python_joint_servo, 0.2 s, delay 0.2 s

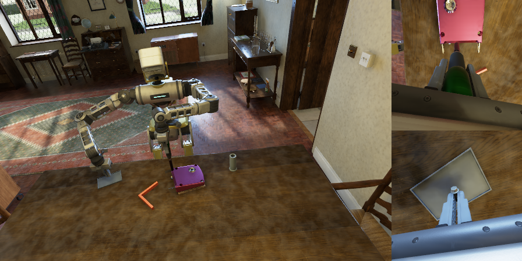R joints 33 73 -52 101 -102 81 -154, 352 -388 52, -12 7 -99, 4 100 6, 5. L joints 94 16 -84 88 -87 98 -23, 449 21 263, 1 1 -100, 100 -9 1, 34. Torso joints 421. Base. Camera 1372 162 987, -82 2 -57, 10 99 -11
right.servo_j([0.574, 1.267, -0.905, 1.759, -1.779, 1.409, -2.691])
right.gripper.move(0.005)
left.servo_j([1.632, 0.278, -1.464, 1.532, -1.526, 1.706, -0.404])
left.gripper.move(0.034)
torso.move(0.421)
base.move(0.000, 0.000, 0.000)

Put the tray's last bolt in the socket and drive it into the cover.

right.servo_j([0.643, 1.095, -0.909, 1.673, -1.636, 1.615, -2.497])
right.gripper.move(0.000)
left.servo_j([1.657, 0.190, -1.429, 1.749, -1.459, 1.721, -0.090])
left.gripper.move(0.024)
